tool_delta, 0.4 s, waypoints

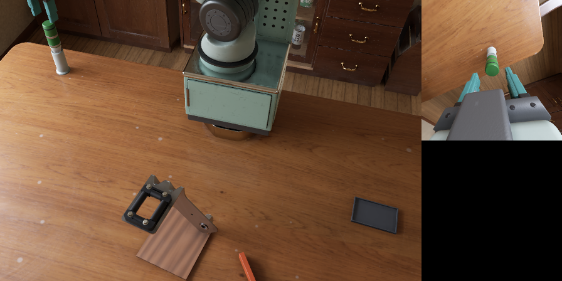R -503 774 1153, -1 100 0, -86 0 51, 60. Camera 1002, 1 77 64, 100 -1 0

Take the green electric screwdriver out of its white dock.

R500500509500500500500
